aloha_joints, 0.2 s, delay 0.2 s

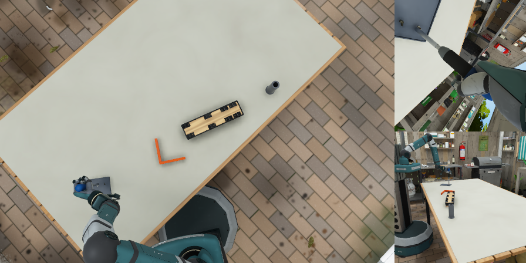R joints -48 51 119 -59 -92, 490 422 176, 95 15 -27, -22 95 -24, 0, tips 36 63 103, 19 35 71, 6 36 69. Torso joints 710. Base. Camera 432 -86 1386, 11 -3 -99, -22 -98 1
[-0.833, 0.895, 2.069, -1.031, -1.603, 0.00, 0.036, 0.063, 0.103, 0.019, 0.035, 0.071, 0.006, 0.036, 0.069, 0.710, 0.000, 0.000, 0.000]

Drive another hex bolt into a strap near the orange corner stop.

[-0.846, 0.859, 2.111, -1.044, -1.607, 0.00, 0.034, 0.065, 0.101, 0.021, 0.045, 0.058, 0.006, 0.045, 0.054, 0.710, 0.000, 0.000, 0.000]
